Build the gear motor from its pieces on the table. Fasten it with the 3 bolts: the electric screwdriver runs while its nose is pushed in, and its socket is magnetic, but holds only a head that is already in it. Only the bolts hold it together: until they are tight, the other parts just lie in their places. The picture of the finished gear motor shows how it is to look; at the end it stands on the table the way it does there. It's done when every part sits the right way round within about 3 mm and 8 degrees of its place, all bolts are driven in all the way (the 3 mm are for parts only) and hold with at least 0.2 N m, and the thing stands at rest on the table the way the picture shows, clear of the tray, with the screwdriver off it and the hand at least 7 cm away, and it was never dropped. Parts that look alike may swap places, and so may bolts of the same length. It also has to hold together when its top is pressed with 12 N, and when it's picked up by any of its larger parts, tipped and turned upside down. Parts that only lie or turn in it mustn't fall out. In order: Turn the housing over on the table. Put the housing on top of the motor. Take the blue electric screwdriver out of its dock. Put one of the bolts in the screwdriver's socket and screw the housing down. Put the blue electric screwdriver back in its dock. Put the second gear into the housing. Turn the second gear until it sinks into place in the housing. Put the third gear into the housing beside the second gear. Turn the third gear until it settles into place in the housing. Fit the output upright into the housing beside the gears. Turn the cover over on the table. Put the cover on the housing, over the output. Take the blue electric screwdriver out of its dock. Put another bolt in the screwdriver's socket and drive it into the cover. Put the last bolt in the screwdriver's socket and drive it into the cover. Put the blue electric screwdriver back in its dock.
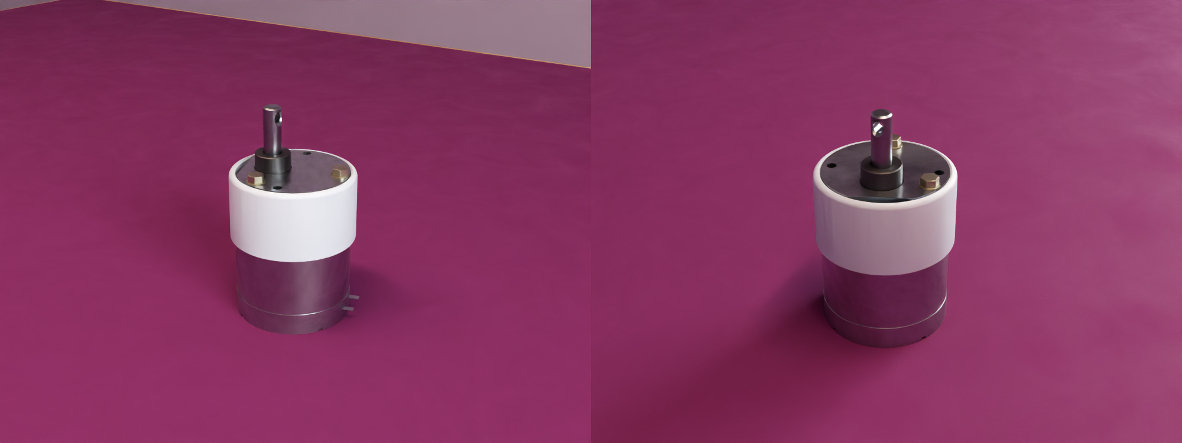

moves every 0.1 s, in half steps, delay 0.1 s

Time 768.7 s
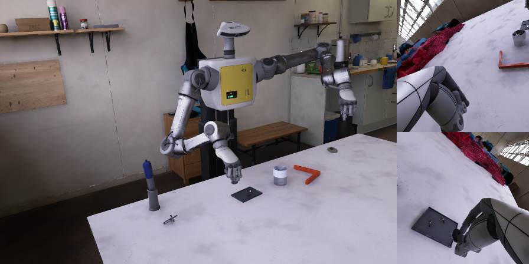C517 R530648549500600501551500414000t518541623i520559623m507548568r489547560e458634625 L681611632500600499504501600000t523452587i519449634m506453580r489457571e690534741

R590482538499482498500t502508497
R590482535502482499500t502508497
R589484534502482499500t502508497
R583484533502484499500t502508497
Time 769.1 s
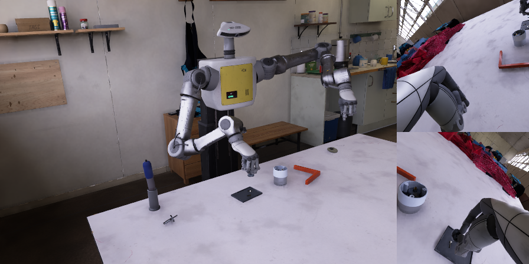C517 R549645556501600501561500421000t518541623i520559623m507548568r489547560e469635620 L681611632500600499504501600000t523452587i519449634m506453580r489457571e690534741

R575484532502486499500t502508497
R567484529500486500500t502508497
R560484524500488500500t502508497
R555486520500490497500t502508497
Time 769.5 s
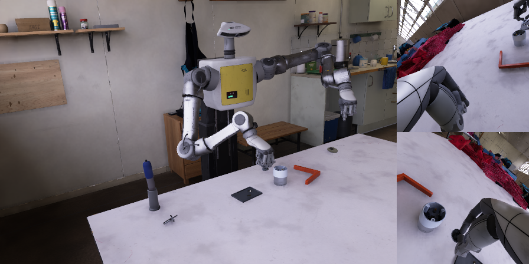C517 R565642563500600501569501428000t518541623i520559623m507548568r489547560e481635616 L681611632500600499504501600000t523452587i519449634m506453580r489457571e690534741

R551490518500490497500t503508497
R545496518500490500500t503508497
R535502515500492500500t503508497
R524508511t503508497i501493497
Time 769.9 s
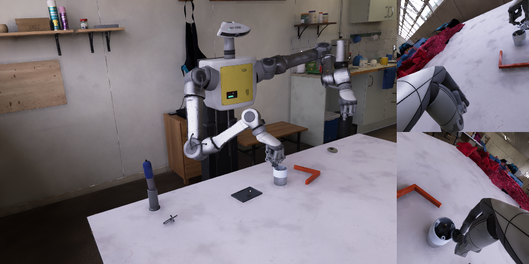C517 R576640567500600501574501433000t518541623i520559623m507548568r489547560e489634613 L681611632500600499504501600000t523452587i519449634m506453580r489457571e690534741

R513512507500498497500t503508497
R505514503t503508497
R498510501t503508497
R497506500t503508497i501492496
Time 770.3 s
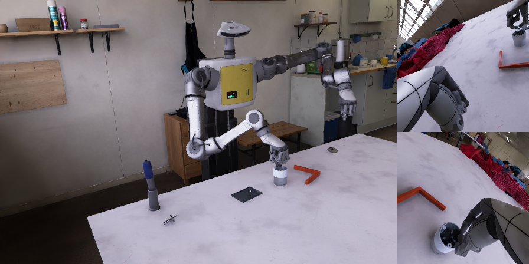C517 R581643568501600501576500435000t518542623i520559624m507548568r489547560e491635614 L681611632500600499504501600000t523452587i519449634m506453580r489457571e690534741

Rt503507497
Rt503507497
Rt503507497
Rt503507497
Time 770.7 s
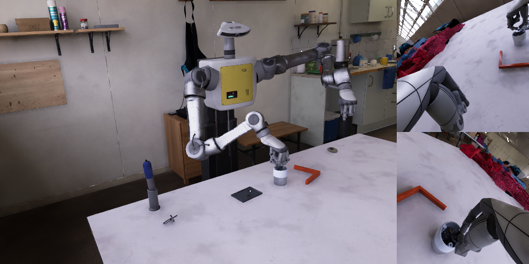C517 R581644568501600501576500435000t518542622i520560624m507548568r489547560e490635614 L681611632500600499504501600000t523452587i519449634m506453580r489457571e690534741

Rt503507497
Rt503507497i501492495
Rt503507497
Rt503507497
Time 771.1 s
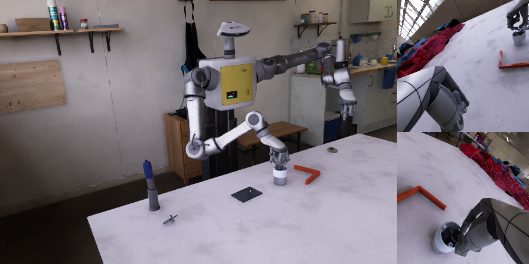C517 R580643568501600501576500435000t518542622i520560624m507548568r489547560e490635614 L681611632500600499504501600000t523452587i519449634m506453580r489457571e690534741

Rt503507497
Rt503507497
Rt503508497
Rt503508497
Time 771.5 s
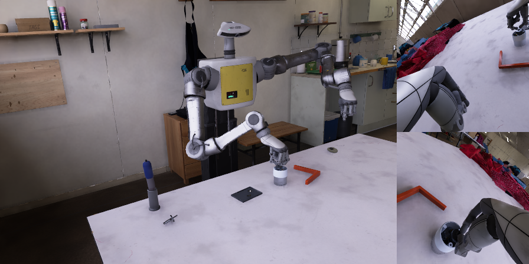C517 R580643568501600501576500435000t518541622i520559623m507548568r489547560e490635614 L681611632500600499504501600000t523452587i519449634m506453580r489457571e690534741

Rt503508497
Rt503508497
Rt503508497
Rt503508497
Rt503508497
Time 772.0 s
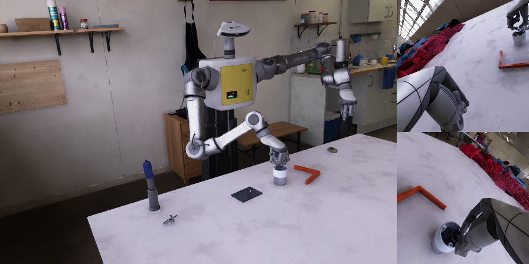C517 R580643568501600501576500435000t518541622i520559623m507548568r489547560e490635614 L681611632500600499504501600000t523452587i519449634m506453580r489457571e690534741

Rt504508497
Rt504508497
Rt504508497
Rt504508497
Rt504508497
Rt504508497
Rt504508497
Rt504508497
Rt504508497
Rt504508497
Rt504508497
Rt504508497
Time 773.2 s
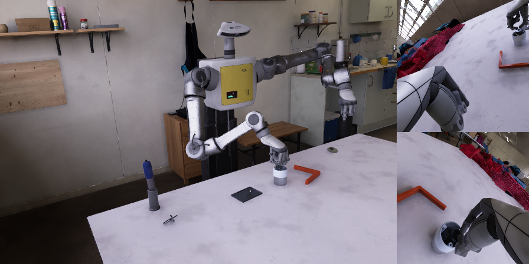C517 R580643568501600501576500435000t518541622i520559623m507548568r489547560e490635614 L681611632500600499504501600000t523452587i519449634m506453580r489457571e690534741

Rt504508497
Rt504508497
Rt504508497
Rt504508497
Rt504508497
Rt504508497
R498500501500504500500t504508497
R497502503498508501500t504508497
R497504503498510501500t504508497
R497502503500510500500t504508497
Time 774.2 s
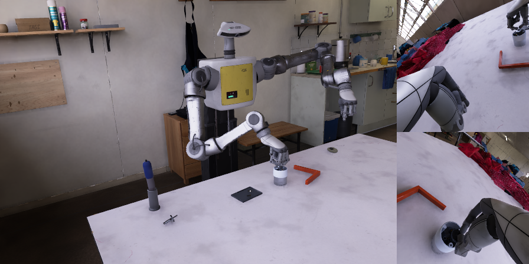C517 R580644568501600501574500433000t518541623i520559623m507548568r489547560e491636615 L681611632500600499504501600000t523452587i519449634m506453580r489457571e690534741

R498502501500508500500t504508497
R498502501500506500500t504508497
R497502500t504508497
R497500500t504508497
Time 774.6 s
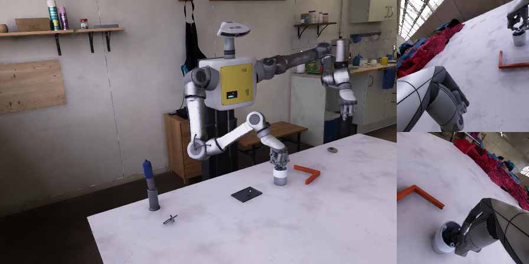C517 R580645568501600501570500429000t518541623i520559623m507548568r489547560e492636616 L681611632500600499504501600000t523452587i519449634m506453580r489457571e690534741

R498500501t504508497
Rt504508497
Rt504508497
R497498503t504508497
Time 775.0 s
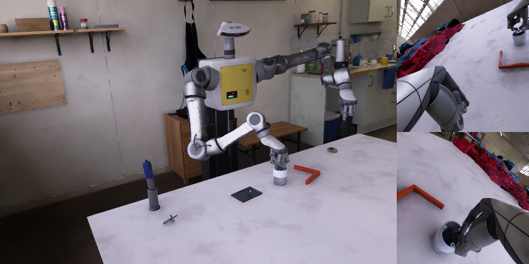C517 R581645568501600501570500428000t518541623i520559623m507548568r489547560e492636617 L681611632500600499504501600000t523452587i519449634m506453580r489457571e690534741

R494498502t504508497
Rt504508497
R496498498t504508497
Rt504508497
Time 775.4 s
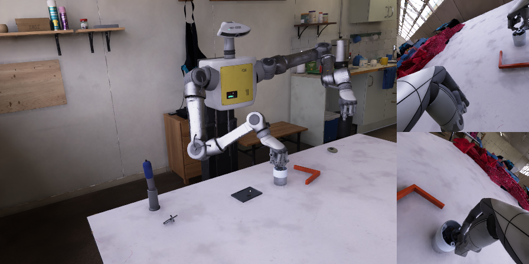C517 R580645568501600501570500428000t518541623i520559623m507548568r489547560e492637617 L681611632500600499504501600000t523452587i519449634m506453580r489457571e690534741

R499500498t504508497
R500500500t504508497
Rt504508497
R500498503t504508497
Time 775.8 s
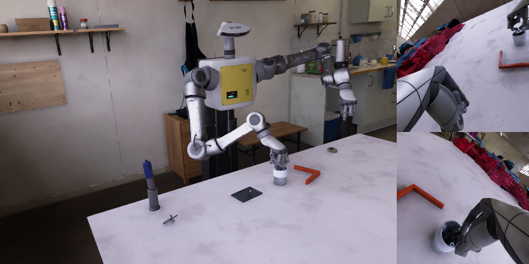C517 R580645568501600501570500428000t518541623i520559623m507548568r489547560e492636617 L681611632500600499504501600000t523452587i519449634m506453580r489457571e690534741

R498500504t504508497
Rt504508497
R496498501t504508497
R494498499t504508497
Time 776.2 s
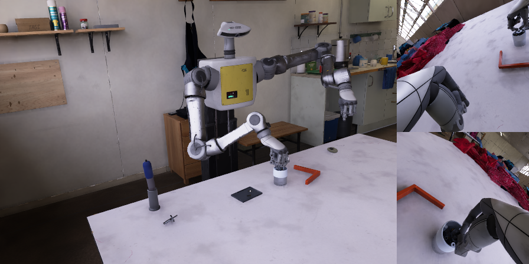C517 R581645569501600501570500428000t518541623i520559623m507548568r489547560e492637617 L681611632500600499504501600000t523452587i519449634m506453580r489457571e690534741

Rt504508497
Rt504508497i501493496
R497500500t504508497
R500500500t504508497
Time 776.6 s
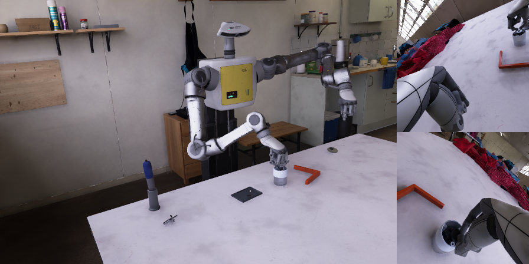C517 R580645568501600501570500428000t518541623i520559623m507548568r489547560e492637617 L681611632500600499504501600000t523452587i519449634m506453580r489457571e690534741

Rt504508497
Rt504508497
R500500503t504508497
R498500504t504508497
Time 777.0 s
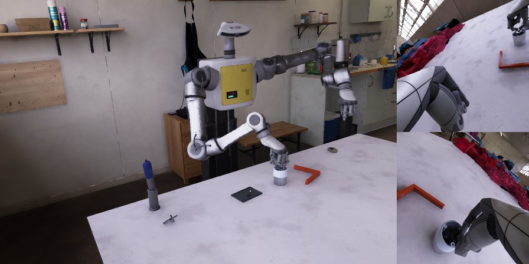C517 R580645568501600501570500428000t518541623i520559623m507548568r489547560e492637617 L681611632500600499504501600000t523452587i519449634m506453580r489457571e690534741

R496500501t504508497
R494502499t504507497i501493497
Rt504507497
R498502501t504507497
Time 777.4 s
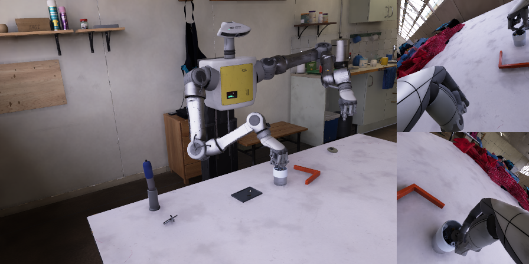C517 R580646568501600501570500428000t518543622i520558623m507548568r489547560e492637617 L681611632500600499504501600000t523452587i519449634m506453580r489457571e690534741

Rt504507498
Rt504507498
Rt504507498
Rt504507497
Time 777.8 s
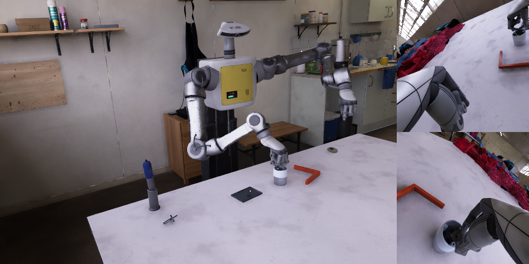C517 R580646568501600501570500428000t518543622i520558623m507548568r489547560e492637617 L681611632500600499504501600000t523452587i519449634m506453580r489457571e690534741

Rt504507497
Rt504507497i501494497
R496498501t504507497
R496496501t504507497
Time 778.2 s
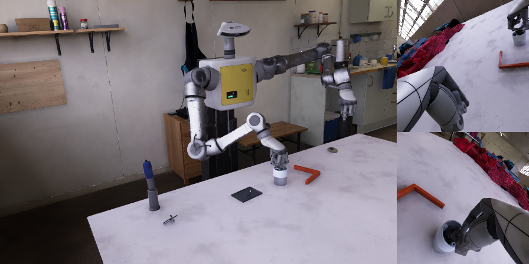C517 R580646568501600501570500428000t518543622i520558623m507548568r489547560e492637617 L681611632500600499504501600000t523452587i519449634m506453580r489457571e690534741

R497494503t504507497
R498492501t504507497
R498492501t501506498i501494498
R497492500
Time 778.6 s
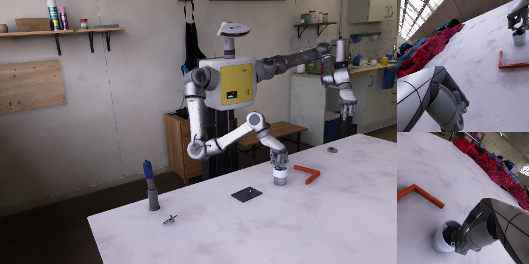C517 R580645568501600501570500428000t519544622i520557622m507548568r489547560e492637617 L681611632500600499504501600000t523452587i519449634m506453580r489457571e690534741

hold
Rt501507497i501493497
Rt501508497
Rt501508497
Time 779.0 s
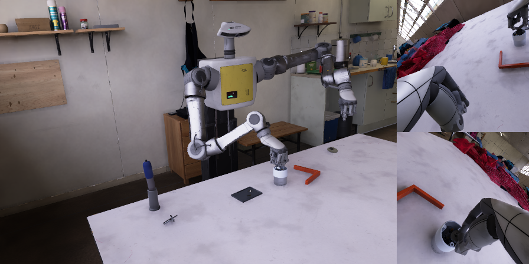C517 R580644568501600501570500428000t519544622i520557623m507548568r489547560e492636616 L681611632500600499504501600000t523452587i519449634m506453580r489457571e690534741

Rt501508497
Rt501508497
Rt501508497i501492496
Rt501508497
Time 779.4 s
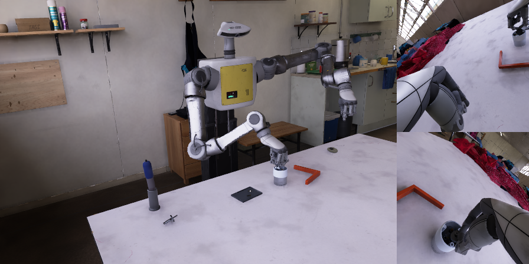C517 R580644568501600501570500428000t519544622i520557624m507548568r489547560e492636616 L681611632500600499504501600000t523452587i519449634m506453580r489457571e690534741

hold
Rt501508496
Rt501508496
Rt501508496
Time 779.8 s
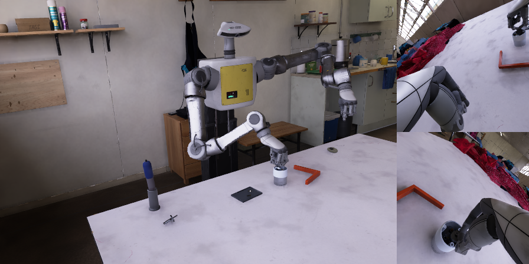C517 R580644568501600501570500428000t519544622i519557624m507548568r489547560e492636616 L681611632500600499504501600000t523452587i519449634m506453580r489457571e690534741

Rt501508497
Rt501508497
Rt501508497
Rt501508496
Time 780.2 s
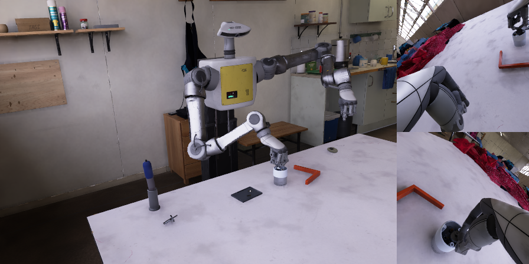C517 R580644568501600501570500428000t519544622i519557624m507548568r489547560e492636616 L681611632500600499504501600000t523452587i519449634m506453580r489457571e690534741

Rt501508496
Rt501508496
Rt501508497
Rt501508497
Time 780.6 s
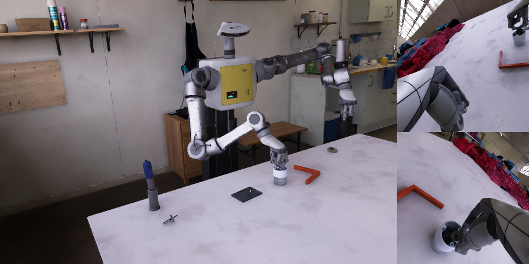C517 R580644568501600501570500428000t519544622i519557624m507548568r489547560e492636616 L681611632500600499504501600000t523452587i519449634m506453580r489457571e690534741

Rt501508497
Rt501508497
Rt501508496
Rt501508496
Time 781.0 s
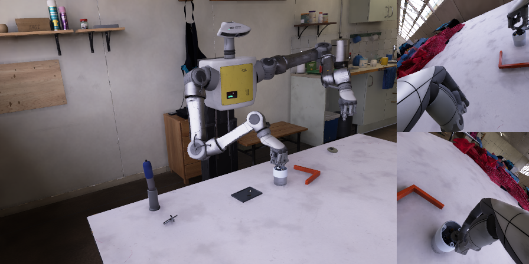C517 R580644568501600501570500428000t519544622i519557624m507548568r489547560e492636616 L681611632500600499504501600000t523452587i519449634m506453580r489457571e690534741

Rt501508496
Rt501508497
Rt501508497
Rt501508497
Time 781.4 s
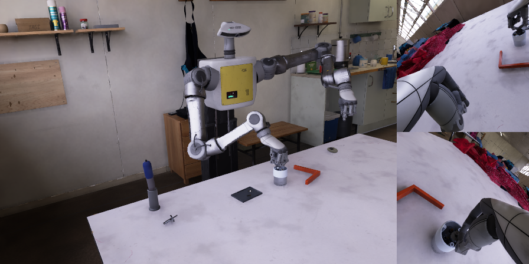C517 R580644568501600501570500428000t519544622i519557624m507548568r489547560e492636616 L681611632500600499504501600000t523452587i519449634m506453580r489457571e690534741

Rt501508497
Rt501508496
Rt501508496
Rt501508496
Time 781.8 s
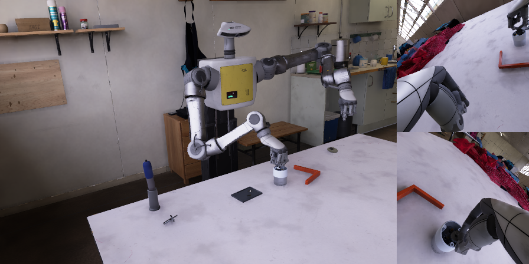C517 R580644568501600501570500428000t519544622i519557624m507548568r489547560e492636616 L681611632500600499504501600000t523452587i519449634m506453580r489457571e690534741

Rt501508497
Rt501508497
Rt501508497
Rt501508497
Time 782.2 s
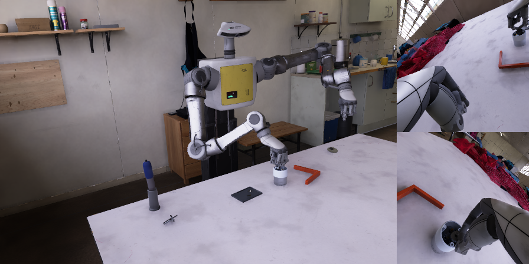C517 R580644568501600501570500428000t519544622i519557624m507548568r489547560e492636616 L681611632500600499504501600000t523452587i519449634m506453580r489457571e690534741

R498498501t501508496
Rt501508496
Rt501508496
R498500501t501508497
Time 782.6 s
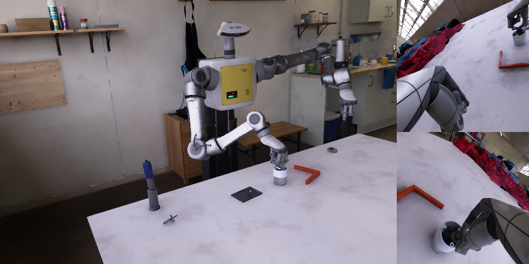C517 R580644568501600501570500428000t519544622i519557624m507548568r489547560e492636616 L681611632500600499504501600000t523452587i519449634m506453580r489457571e690534741

Rt501508497
R497502500t501508497
R497500500t501508497
R498500501t501508496
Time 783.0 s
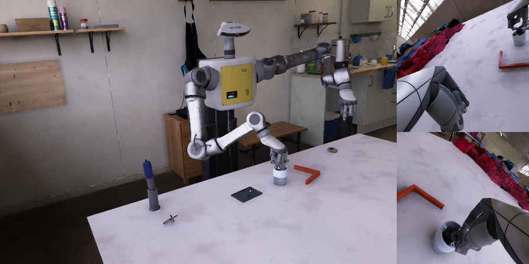C517 R580645568501600501570500428000t519545622i520557624m507548568r489547560e492636617 L681611632500600499504501600000t523452587i519449634m506453580r489457571e690534741

Rt501507497
Rt501507497
Rt500507497
Rt500507497
Rt500507497
Rt500507497
Rt500507497
